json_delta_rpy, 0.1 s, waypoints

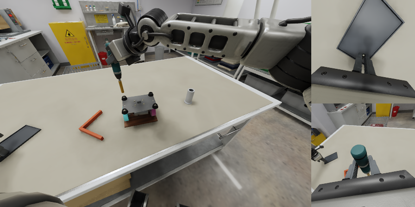R 475 259 288, 30 81 -50, 94 -34 0, 30. L 157 638 16, 0 0 -100, 37 -93 0, 8. Base. Head 13 42. Camera 122 19 423, 73 17 -67, 22 -98 0

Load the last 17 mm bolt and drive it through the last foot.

{"right": {"position": {"x": 0.1, "y": 0.3, "z": 4.4}, "rotation": {"roll": 0.1, "pitch": 0.0, "yaw": -0.4}, "grip": 0.19}, "left": {"position": {"x": 1.7, "y": 1.4, "z": -1.0}, "rotation": {"roll": 0.2, "pitch": -0.5, "yaw": -0.1}, "grip": 0.00}, "head": {"pan": -0.1, "tilt": 0.0}}
